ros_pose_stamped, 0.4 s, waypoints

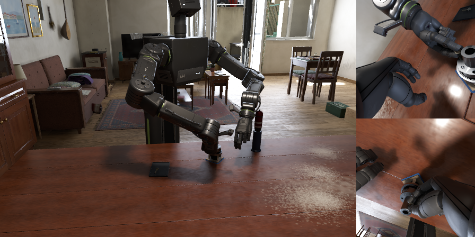R 411 -155 95, -51 85 -14, 1 -16 -99, 1, tips 12 32 105, 21 45 106, 5 45 105, -8 35 52, -18 33 47. L 503 -106 99, 0 0 -100, -34 94 0, 30, tips 12 -18 104, 20 -61 105, 5 -61 105, -8 -34 55, -18 -33 50. Base. Camera 1053 -1011 582, -67 66 -33, 71 71 -1
right_pose: {position: {x: 0.4110, y: -0.1553, z: 0.0948}, orientation: {x: -0.736, y: -0.175, z: 0.195, w: 0.625}}
right_gripper: {position: 0.0009}
right_thumb: {thumb_x: 0.0122, thumb_y: 0.0316, thumb_z: 0.1045}
right_index: {index_x: 0.0205, index_y: 0.0454, index_z: 0.1056}
right_middle: {middle_x: 0.0048, middle_y: 0.0447, middle_z: 0.1051}
right_ring: {ring_x: -0.0082, ring_y: 0.0346, ring_z: 0.0524}
right_little: {little_x: -0.0180, little_y: 0.0330, little_z: 0.0472}
left_pose: {position: {x: 0.5025, y: -0.1065, z: 0.0992}, orientation: {x: -0.173, y: 0.985, z: -0.001, w: 0.001}}
left_gripper: {position: 0.0303}
left_thumb: {thumb_x: 0.0124, thumb_y: -0.0179, thumb_z: 0.1042}
left_index: {index_x: 0.0200, index_y: -0.0609, index_z: 0.1053}
left_middle: {middle_x: 0.0051, middle_y: -0.0606, middle_z: 0.1050}
left_ring: {ring_x: -0.0082, ring_y: -0.0338, ring_z: 0.0554}
left_little: {little_x: -0.0178, little_y: -0.0329, little_z: 0.0502}
base: {forward: 0.0000, left: 0.0000, turn_left: 0.000}

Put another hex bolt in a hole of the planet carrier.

right_pose: {position: {x: 0.4103, y: -0.1545, z: 0.0900}, orientation: {x: -0.736, y: -0.175, z: 0.195, w: 0.625}}
right_gripper: {position: 0.0000}
right_thumb: {thumb_x: 0.0126, thumb_y: 0.0358, thumb_z: 0.1030}
right_index: {index_x: 0.0201, index_y: 0.0433, index_z: 0.1045}
right_middle: {middle_x: 0.0047, middle_y: 0.0430, middle_z: 0.1043}
right_ring: {ring_x: -0.0083, ring_y: 0.0347, ring_z: 0.0524}
right_little: {little_x: -0.0179, little_y: 0.0329, little_z: 0.0476}
left_gripper: {position: 0.0305}
left_thumb: {thumb_x: 0.0125, thumb_y: -0.0177, thumb_z: 0.1043}
left_index: {index_x: 0.0200, index_y: -0.0610, index_z: 0.1053}
left_middle: {middle_x: 0.0051, middle_y: -0.0600, middle_z: 0.1042}
left_ring: {ring_x: -0.0082, ring_y: -0.0338, ring_z: 0.0555}
left_little: {little_x: -0.0177, little_y: -0.0329, little_z: 0.0503}
base: {forward: 0.0000, left: -0.0003, turn_left: 0.000}
